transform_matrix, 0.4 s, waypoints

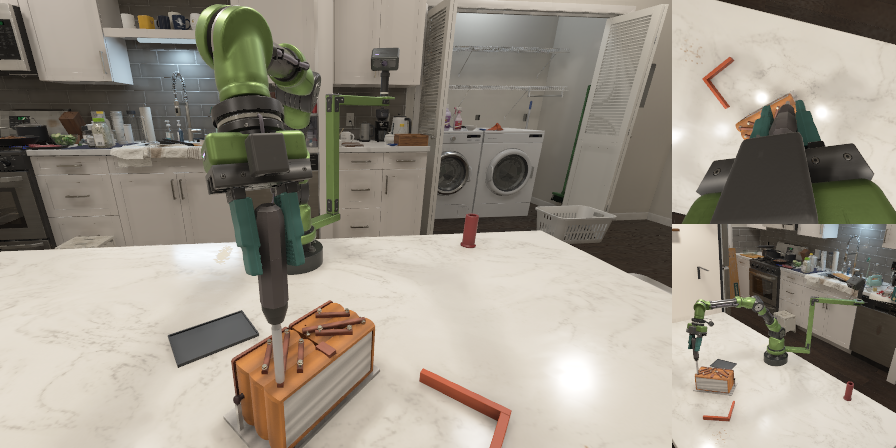R 399 -404 277, 32 -13 -94, -37 -93 0, 33. Camera 634 -599 417, -59 74 -33, 78 62 0
matrix: 0.873 -0.365 0.324 0.399 -0.342 -0.931 -0.127 -0.404 0.348 0.000 -0.938 0.277; gripper: 0.033

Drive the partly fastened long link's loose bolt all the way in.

matrix: 0.874 -0.366 0.319 0.400 -0.344 -0.931 -0.125 -0.404 0.343 0.000 -0.939 0.275; gripper: 0.023
